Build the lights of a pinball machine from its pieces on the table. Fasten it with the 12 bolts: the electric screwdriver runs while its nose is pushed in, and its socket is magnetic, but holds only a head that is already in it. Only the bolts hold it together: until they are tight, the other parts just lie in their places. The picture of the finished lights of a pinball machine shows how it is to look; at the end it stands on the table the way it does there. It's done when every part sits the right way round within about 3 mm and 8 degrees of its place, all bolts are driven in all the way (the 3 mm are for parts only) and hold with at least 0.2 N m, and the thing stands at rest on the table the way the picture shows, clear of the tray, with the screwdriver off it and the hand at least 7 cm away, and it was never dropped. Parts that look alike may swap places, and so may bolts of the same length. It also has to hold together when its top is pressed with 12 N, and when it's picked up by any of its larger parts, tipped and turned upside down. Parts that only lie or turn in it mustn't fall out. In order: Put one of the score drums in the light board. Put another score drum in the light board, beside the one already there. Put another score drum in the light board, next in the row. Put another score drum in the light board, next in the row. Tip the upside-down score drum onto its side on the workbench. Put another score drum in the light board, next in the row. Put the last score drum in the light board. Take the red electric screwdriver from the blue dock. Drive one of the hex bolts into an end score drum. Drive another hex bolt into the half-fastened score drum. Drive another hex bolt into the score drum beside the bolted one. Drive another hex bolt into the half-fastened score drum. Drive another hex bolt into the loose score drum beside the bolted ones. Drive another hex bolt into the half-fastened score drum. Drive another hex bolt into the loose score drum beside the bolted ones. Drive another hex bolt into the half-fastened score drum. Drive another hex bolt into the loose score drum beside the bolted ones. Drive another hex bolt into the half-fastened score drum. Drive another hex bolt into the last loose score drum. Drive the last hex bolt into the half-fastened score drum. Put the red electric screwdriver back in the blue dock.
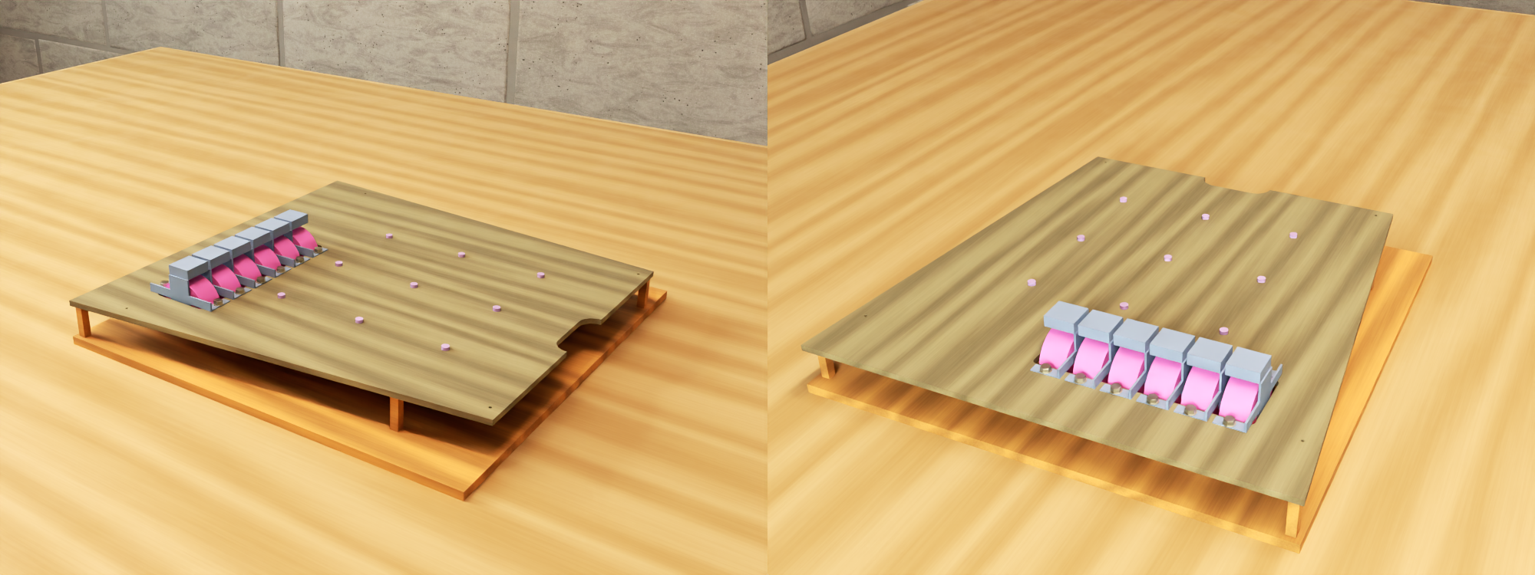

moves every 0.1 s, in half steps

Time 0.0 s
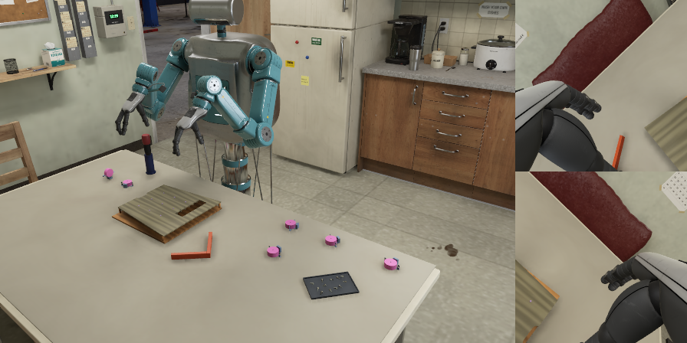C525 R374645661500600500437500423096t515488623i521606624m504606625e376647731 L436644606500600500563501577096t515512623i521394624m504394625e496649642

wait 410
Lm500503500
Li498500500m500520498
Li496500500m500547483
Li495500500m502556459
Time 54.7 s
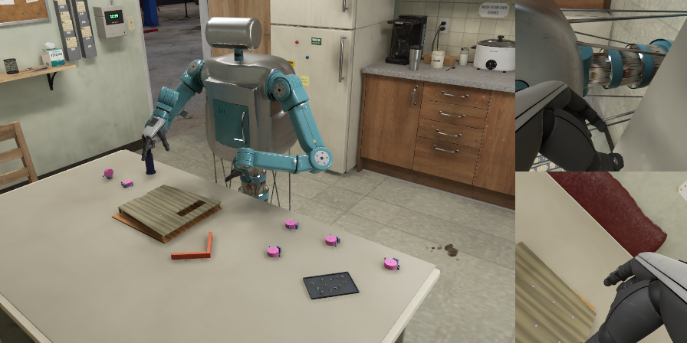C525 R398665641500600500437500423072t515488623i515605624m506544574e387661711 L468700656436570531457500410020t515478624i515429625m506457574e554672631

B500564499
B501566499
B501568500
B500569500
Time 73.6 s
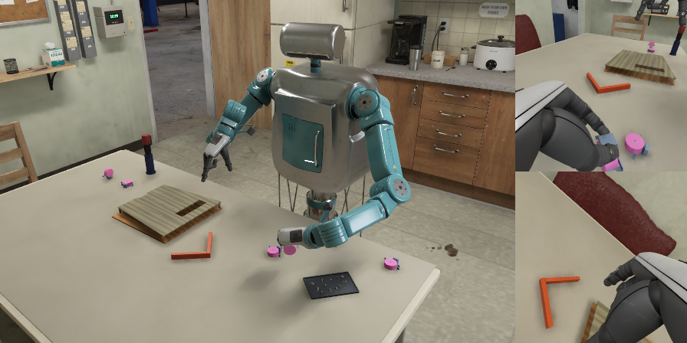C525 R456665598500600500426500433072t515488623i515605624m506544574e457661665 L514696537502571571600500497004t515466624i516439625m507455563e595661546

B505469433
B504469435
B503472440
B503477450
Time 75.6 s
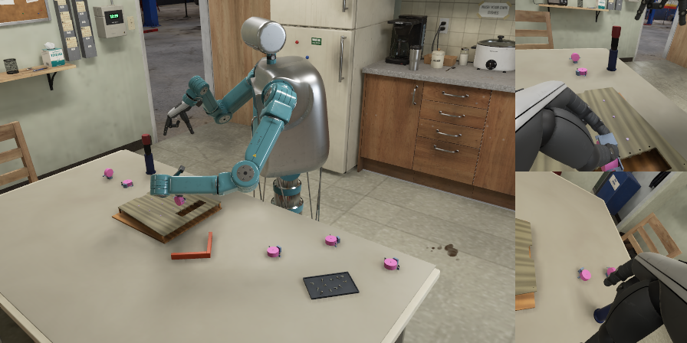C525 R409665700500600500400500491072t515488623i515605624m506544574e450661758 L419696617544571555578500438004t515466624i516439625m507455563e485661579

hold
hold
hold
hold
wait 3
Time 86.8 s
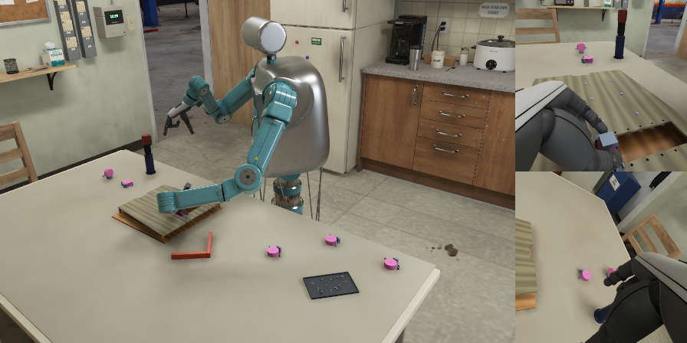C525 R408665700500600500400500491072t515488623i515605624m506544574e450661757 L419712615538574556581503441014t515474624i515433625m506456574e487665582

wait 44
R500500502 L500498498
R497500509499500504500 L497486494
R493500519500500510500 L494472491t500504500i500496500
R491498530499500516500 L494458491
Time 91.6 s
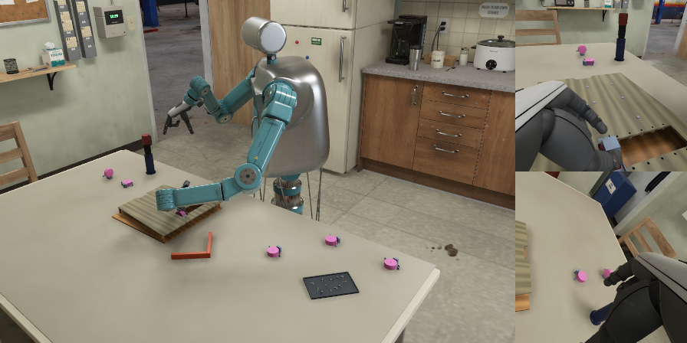C525 R407665703495600500401495491072t515488623i515605624m506544574e451662760 L418708614538574556581503441017t515476624i515431625m506456574e487664581

R488498535497500519500 L494450491500502502500
R486498537497500521500 L503454493496506511500
R486498537499500520500 L511466496491512520500
R488498537499500520500 L520482499488516526500
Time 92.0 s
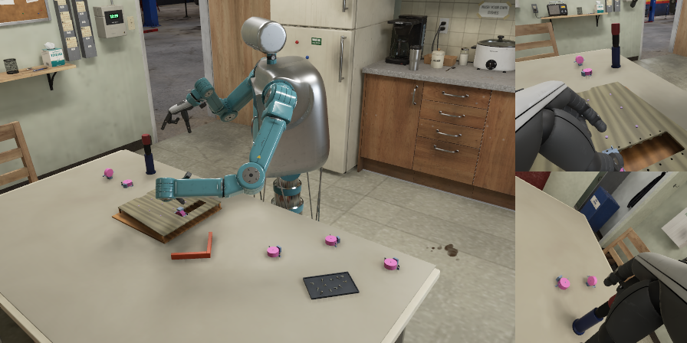C525 R404664711480598498402480491072t515488623i515605624m506544574e456663770 L419699613533580550576509436020t515478624i515429625m506456574e489662577

R488498537497500521500 L520492499487516529500
R486498537497500521500 L520498499487516529500
R486498537497500521500 L522498496487516529500
R486498537497500519500 L522500496487518531500
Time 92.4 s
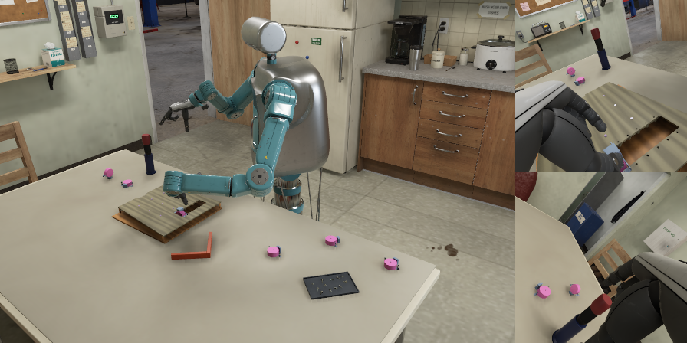C525 R401663719465594497407465491072t515488623i515605624m506544574e464663780 L423699612519590538565517426020t515478624i515429625m506456574e497662574

R486498537497500519500 L522500496487518531500
R486500537497500521500 L520498499487516529500
R486500537499500520500e540490546 L522500498485516529500
R486500539499500520500 L522500496485516531500
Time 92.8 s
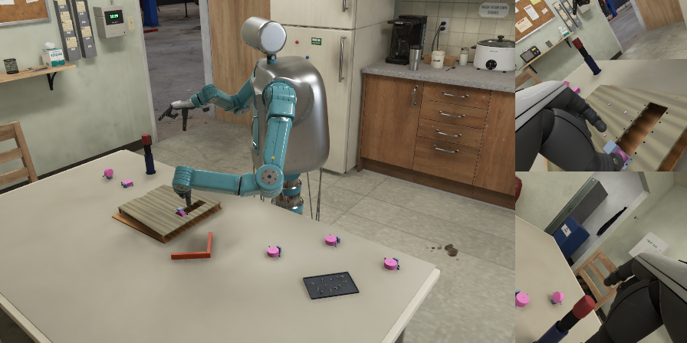C525 R397663726452588496413452492072t515488623i515605624m506544574e472662790 L427699611502596526551522417020t515478624i515429625m506456574e505662571

R486500539497502521500 L521502494487518529500
R486502539497502521500 L522500496487518529500
R486502539497500521500 L520500497487516529500
R486500539497500521500 L522500496487516531500
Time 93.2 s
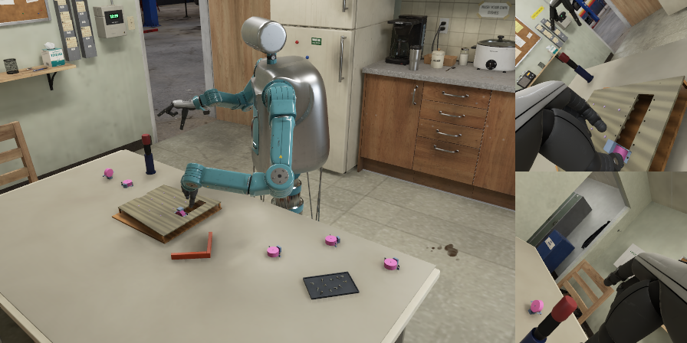C525 R394663735439579494421439493072t515488623i515605624m506544574e481660798 L431699609483597518535523409020t515478624i515429625m506456574e513661569

R486500537497500521500e533486529 L524500496487518531500
R486500535499500520500 L524500496487518529500
R488500535499500520500 L522502496487516529500
R488500537497500521500 L522502496485516529500
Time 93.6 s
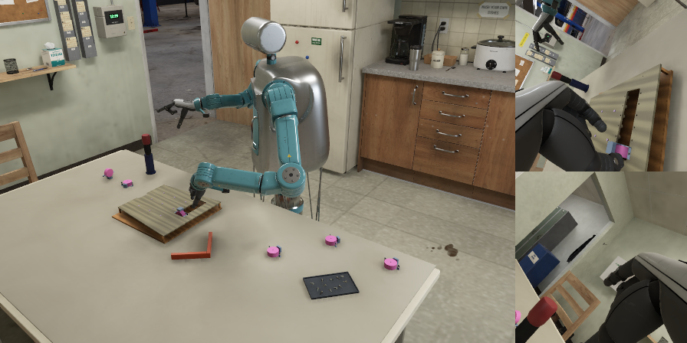C525 R391662742428569493431428494072t515488623i515605624m506544574e488657803 L435699608463592511518519404020t515478624i515429625m506456574e522660568

R488502539497500521500 L524502496485516529500
R486502539497500521500 L523502494487516531500
R484500539497502521500 L521504494487518531500
R484500537497502521500 L521504494485518529500
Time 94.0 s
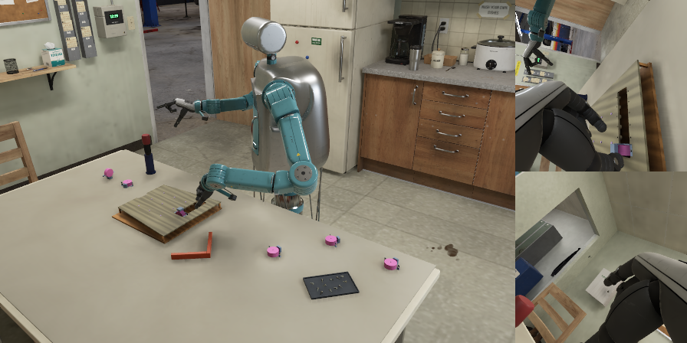C525 R387662751418557492443418495072t515488623i515605624m506544574e496660803 L439699607444583508502511401020t515478624i515429625m506456574e532659569

R486502535499500520500 L522504496487516529500
R489502532499500516500 L521504494487516529500
R490502526498500512500e518524477 L519502495488514524500
R494502515 L511502496492508515500
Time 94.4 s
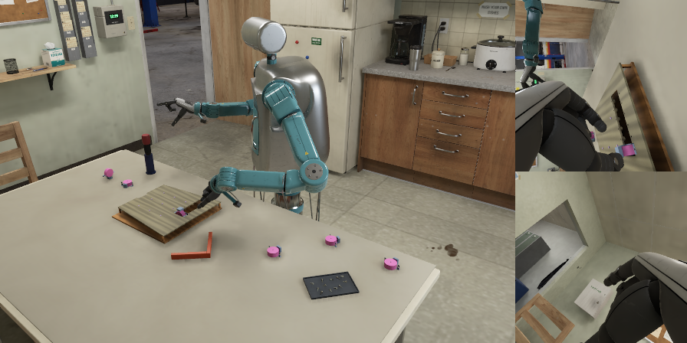C525 R385662757413548492452412496072t515488623i515605624m506544574e502665798 L443699606430571507491501400020t515478624i515429625m506456574e540659572

hold
hold
hold
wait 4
B500500501
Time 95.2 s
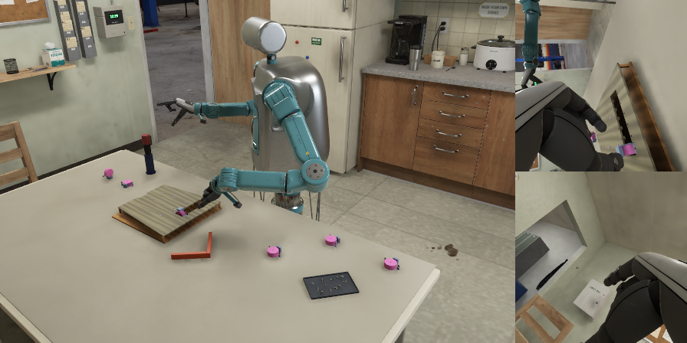C525 R385662757413548492452412496072t515488623i515605624m506544574e502666797 L443700605430571507490501400020t515478624i515429625m506456574e542659573

B500500508
B500501518
B500501529
L500500500 B500501540
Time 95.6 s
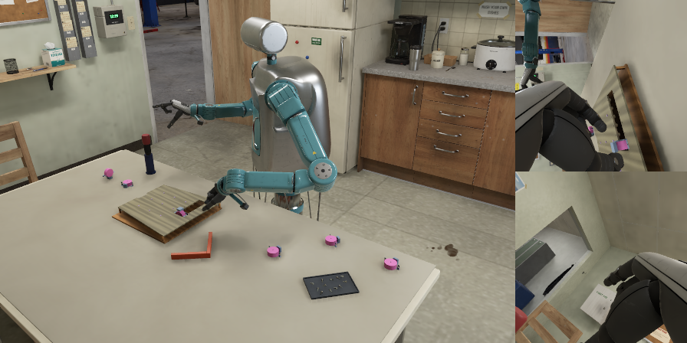C525 R380662747413548486453412493072t515488623i515605624m506544574e496666796 L448700600429571503497501400020t515478624i515429625m506456574e547659573

B499501550
B499502558
B499502564
B500502570
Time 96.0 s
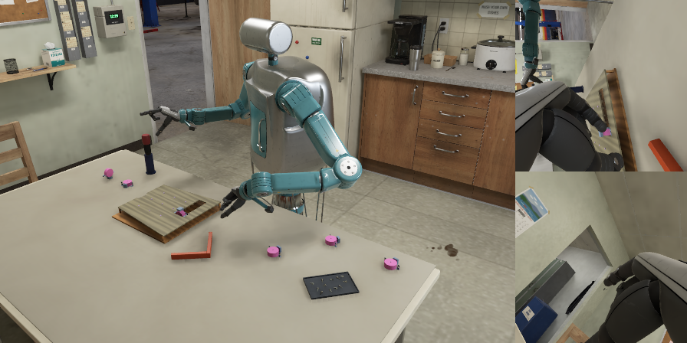C525 R372662718417548470455412484072t515488623i515605624m506544574e478666788 L466699586430571489515501401020t515478624i515429625m506456574e567659578

B500502574
B499502576
B499502576
B499502575
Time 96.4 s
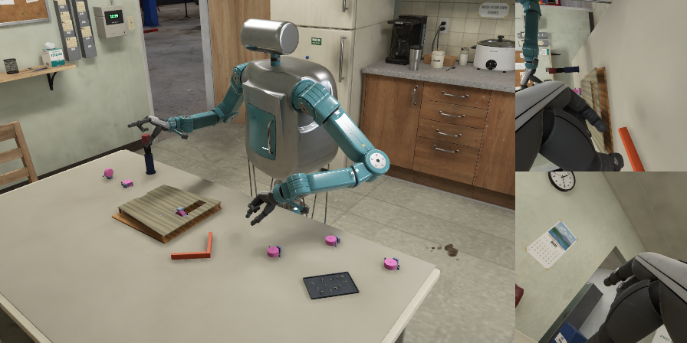C525 R370662681427548452460412474072t515488623i515605624m506544574e457666773 L492699574434571473538501408020t515478624i515429625m506456574e592659590

B500502572
B500502567
B499501561
B499501553
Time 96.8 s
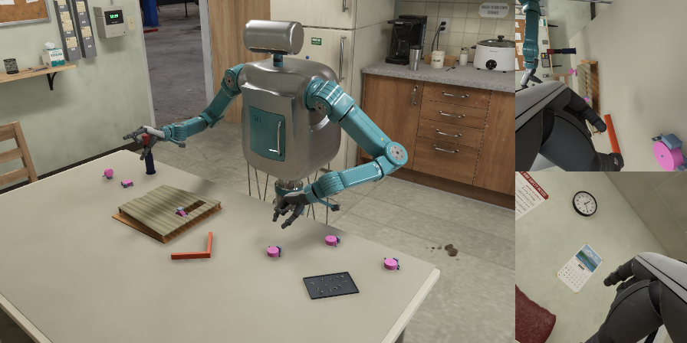C525 R374662649438548438466412466072t515488623i515605624m506544574e440666756 L515699569441571461556501417020t515478624i515429625m506456574e611659605

B500501544
B500501534
R500500498 B500501524
B500501512
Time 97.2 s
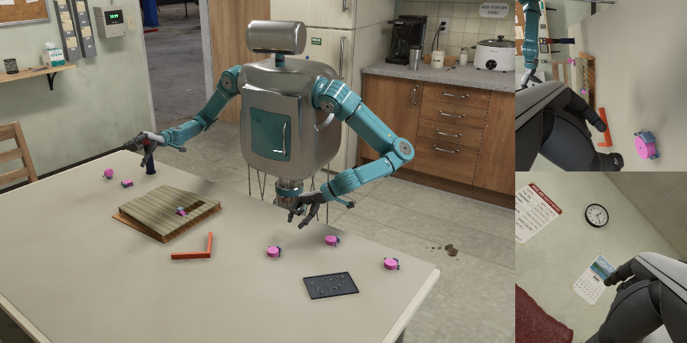C525 R379662634444548432469412463072t515488623i515605624m506544574e433666746 L527699568445570455564501423020t515478624i515429625m506456574e619659614

hold
hold
hold
hold
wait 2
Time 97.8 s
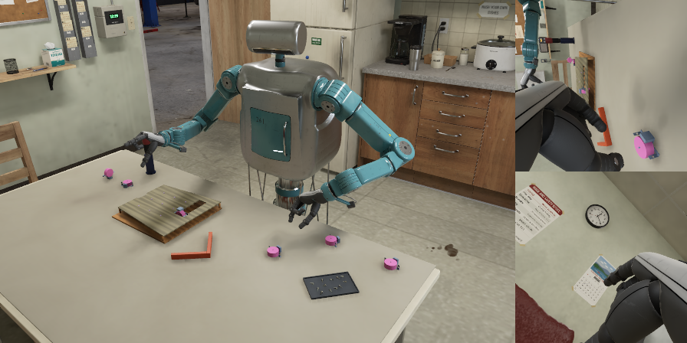C525 R379662634444548432469412463072t515488623i515605624m506544574e433666745 L527699568445571455564501423020t515478624i515429625m506456574e620659615

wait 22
L498504500
L489520506
L477542510
L465562510
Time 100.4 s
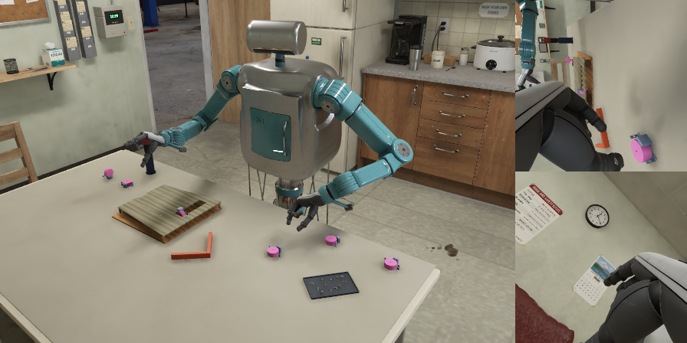C525 R379662634444548432469412463072t515488623i515605624m506544574e433666745 L524704569445571455563501423020t515478624i515429625m506456574e618661615

L457572507500498500500
L461560496
L471542485
L484522489
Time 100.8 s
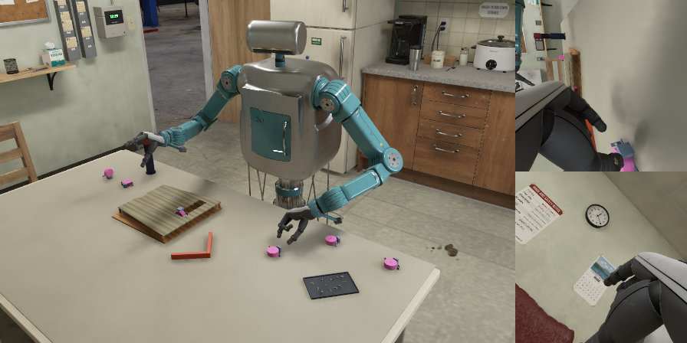C525 R379662634444548432469412463072t515488623i515605624m506544574e433666745 L516717568445570455564501423020t515478624i515429625m506456574e609668614

hold
hold
hold
hold
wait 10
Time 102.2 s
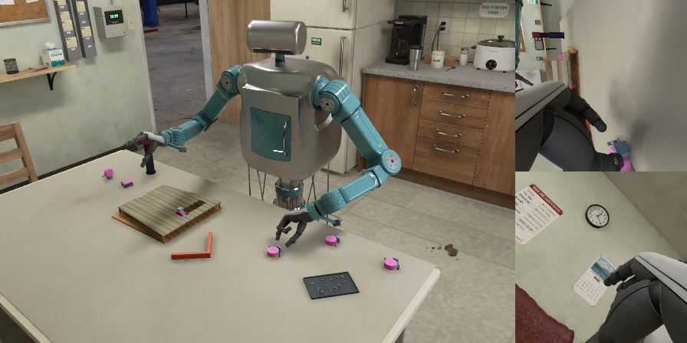C525 R379662634444548432469412463072t515488623i515605624m506544574e433666745 L516717568445571455564501423020t515478624i515429625m506456574e609669614

L497504496
L492514489
L487520484
L485520486
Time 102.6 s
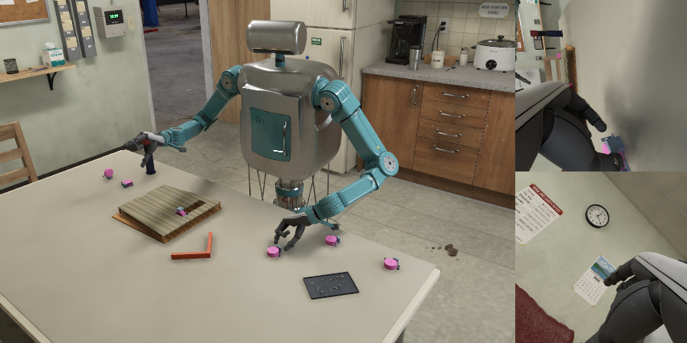C525 R379662634444548432469412463072t515488623i515605624m506544574e433666745 L514720566445571455564501423020t515478624i515429625m506456574e606670613

L488516490
L493512493
L495506495
hold
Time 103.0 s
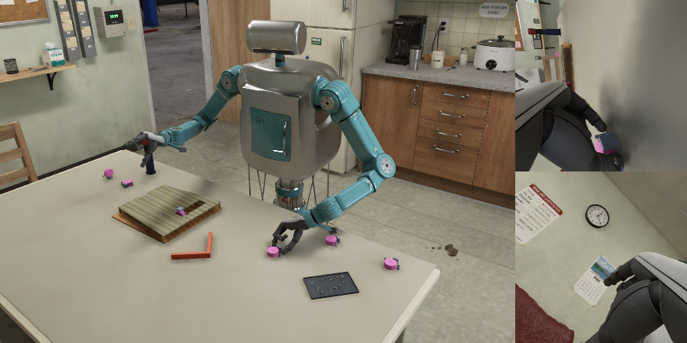C525 R379662634444548432469412463072t515488623i515605624m506544574e433666745 L512722564445571455564501423020t515478624i515429625m506456574e603672612

hold
Lt500498500i500501500
Lt500496500i500504500
hold
Lt500496500i500504500
Lt500497500i500504500
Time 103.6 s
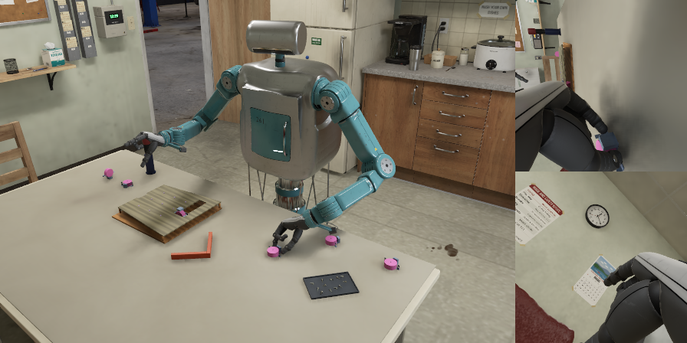C525 R379662634444548432469412463072t515488623i515605624m506544574e433666745 L512722564445571455564501423014t515474624i515432625m506456574e603672611

Lt500497500i500504500
Lt500497500i500504500
Lt500497500i500504500
Lt500497500i500504500
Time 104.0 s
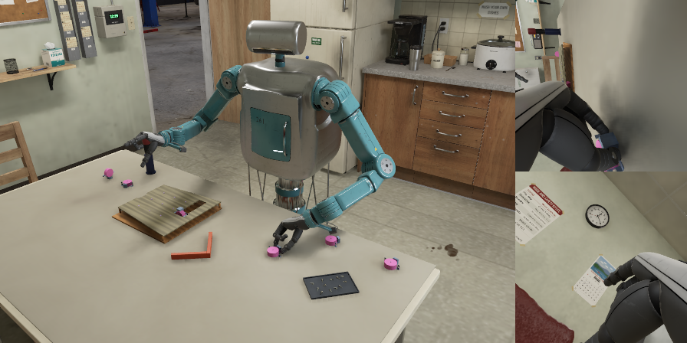C525 R379662634444548432469412463072t515488623i515605624m506544574e433666745 L512722564445571455564501423009t516470624i516437625m506456574e603672611

Lt499497500i500504500
Lt499497500i500505500
Lt500499500i500502500
Lt501494498i501506498m500500498
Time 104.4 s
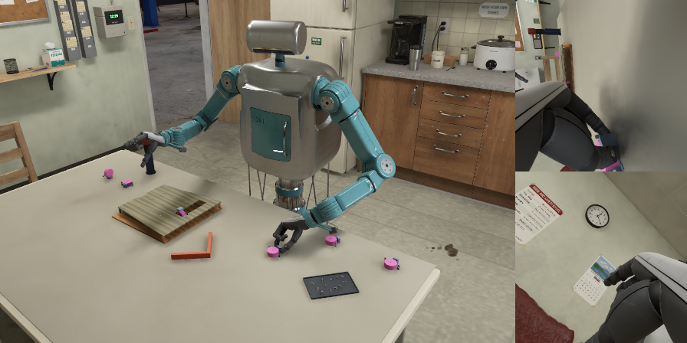C525 R379662634444548432469412463072t515488623i515605624m506544574e433666745 L512722564445571455564501423006t515469624i515439626m506456574e603672611

Lt502489497i502510496m500500497
Lt501488496i502512495
Lt501487496i502512496m500500497
Lm500500497
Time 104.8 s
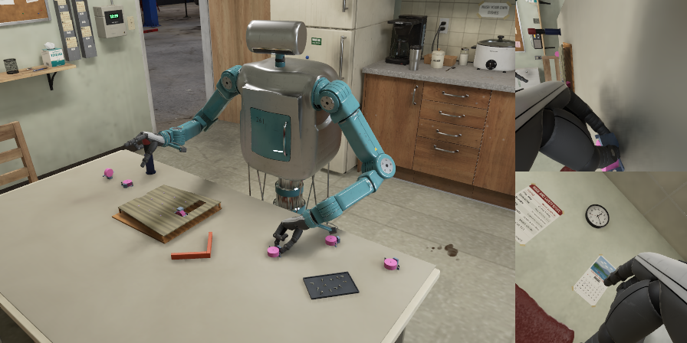C525 R379662634444548432469412463072t515488623i515605624m506544574e433666745 L512722564445571455564501423004t515468624i516441625m506456571e603672611

Lm500500497
Lm500500497
Lm500500497
Lm500500497
Lm500500497
Lm500500497
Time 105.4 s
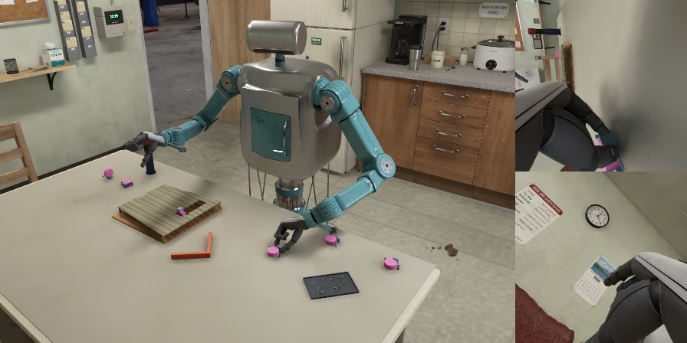C525 R379662634444548432469412463072t515488623i515605624m506544574e433666745 L512722564445571455564501423005t516468624i516441625m506456565e603672611

Lm500500497
Lm500499498
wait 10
Lt502487496
hold
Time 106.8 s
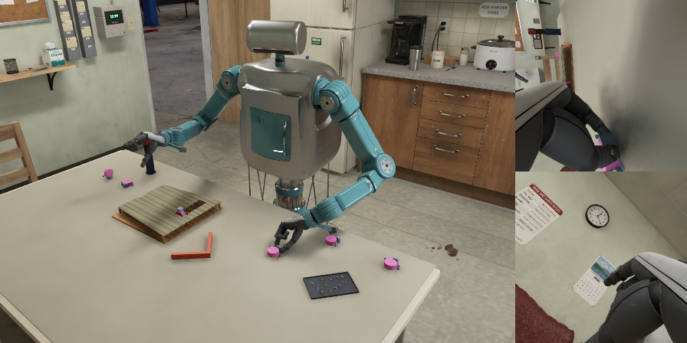C525 R379662634444548432469412463072t515488623i515605624m506544574e433666745 L512722564445571455564501423005t516468624i516441625m506455563e603672611

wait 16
Lt501488497
hold
hold
hold
hold
hold
hold
L500490500
L498470500
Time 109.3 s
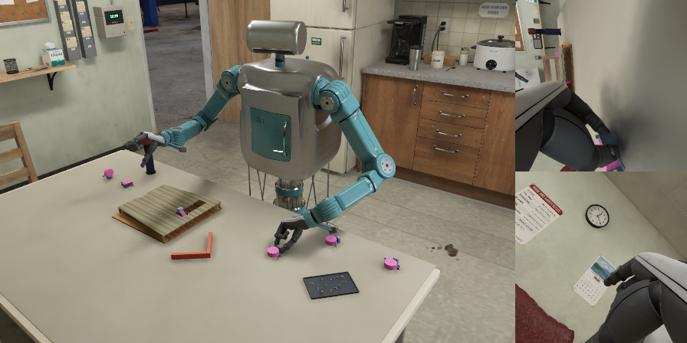C525 R379662634444548432469412463072t515488623i515605624m506544574e433666745 L512722564445571455564501423005t516468624i516441625m506455563e604671611

L498452500
L498442500502500500500
L496440503510498498500
L490438504520496497500
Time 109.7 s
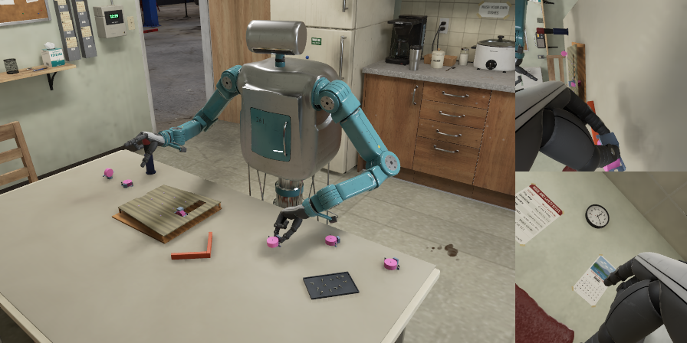C525 R379662634444548432469412463072t515488623i515605624m506544574e433666745 L512710565446572457565502424005t516468624i516441625m506455563e607668608

L483444507528494495500
L479456510534494494500
L479464510535494492500
L479466508535492492500
